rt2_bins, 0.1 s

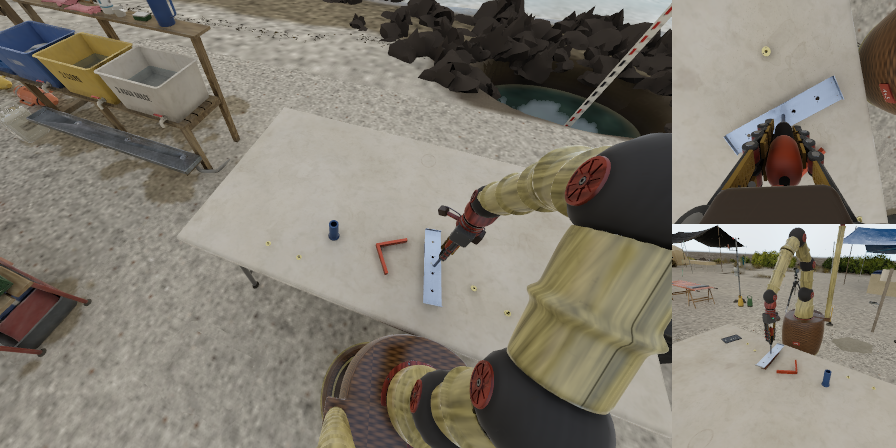R 468 -106 169, -2 2 -100, -87 49 2, 31. Base. Camera 42 202 942, 52 8 -85, 16 -99 0

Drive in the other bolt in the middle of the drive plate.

0 128 127 129 128 128 128 225 128 128 128
